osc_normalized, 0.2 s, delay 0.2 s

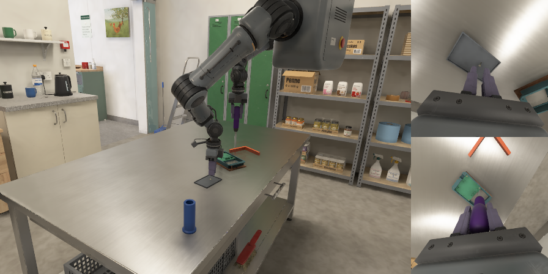R 379 -108 261, 0 -1 -100, -79 -61 1, 34. L 319 157 47, 1 0 -100, 47 -88 1, 16. Base. Camera -387 1042 561, 62 -73 -29, -76 -65 3

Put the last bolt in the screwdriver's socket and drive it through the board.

[0.000, 0.000, 0.000, 0.000, 0.000, 0.000, 0.49, 0.009, 0.005, -0.007, 0.001, -0.011, 0.222, 0.83, 0.000, 0.000, 0.000]
